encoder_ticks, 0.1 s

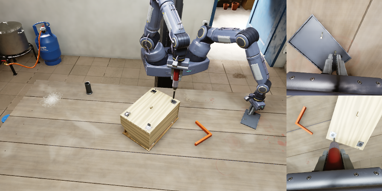R joints -54 30 -47 102 3 61 34, 427 -125 327, -1 1 -100, -42 -91 -1, 32. L joints 5 65 -40 80 29 36 45, 497 403 27, 0 1 -100, -100 2 0, 9. Torso joints 590. Base. Camera 1309 -476 1033, -73 14 -67, 18 98 1
1429,2388,1512,3205,2080,2745,2437,32,2101,2793,1598,2964,2380,2452,2557,9,590,0,0,2048

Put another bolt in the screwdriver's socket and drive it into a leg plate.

1431,2389,1513,3208,2081,2741,2436,22,2108,2803,1604,2959,2384,2443,2555,9,591,0,0,2048
